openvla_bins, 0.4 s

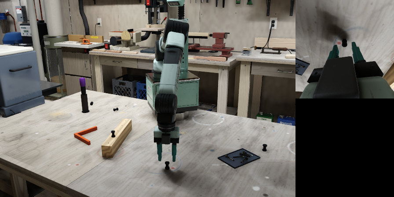R 76 231 1154, 3 95 30, -99 -1 15, 44. Camera 627, -3 -95 -31

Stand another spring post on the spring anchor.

128 129 127 128 128 128 120
